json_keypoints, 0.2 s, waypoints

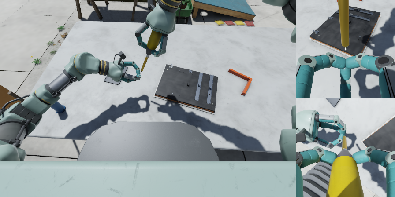R 506 -9 1034, -5 30 -95, -8 -95 -30, 28, tips 0 -24 131, 19 10 132, -18 10 132. L 500 41 894, 16 -87 -47, -84 -37 40, 0, tips 0 7 133, 6 -3 132, -7 -4 133. Base. Head 0 59. Camera 93 1 1357, 52 0 -85, 0 -100 0
{"right": {"points": [511.5, -45.4, 1148.4, 507.4, 13.9, 1041.4, 503.6, -31.6, 1027.0], "thumb": [0.0, -23.9, 131.3], "index": [18.9, 9.7, 131.8], "middle": [-18.5, 9.5, 132.0]}, "left": {"points": [480.8, 144.8, 950.1, 491.9, 36.8, 898.0, 508.6, 44.2, 890.0], "thumb": [0.0, 6.8, 132.8], "index": [6.3, -3.2, 132.5], "middle": [-6.6, -4.0, 133.3]}, "base": [0.0, 0.0, 0.000], "head": [0.001, 1.021]}

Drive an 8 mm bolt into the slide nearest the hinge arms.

{"right": {"points": [512.2, -45.7, 1148.2, 508.1, 6.8, 1039.1, 505.2, -24.9, 1029.0], "thumb": [0.0, -2.9, 117.3], "index": [-5.2, -6.2, 108.8], "middle": [5.5, -5.5, 111.0]}, "left": {"points": [482.6, 144.4, 949.9, 493.4, 36.6, 897.5, 510.1, 44.0, 889.4], "thumb": [0.0, 4.5, 131.2], "index": [4.2, -2.3, 131.3], "middle": [-3.4, -2.1, 131.1]}, "base": [0.5, 0.0, 0.001], "head": [0.002, 1.021]}
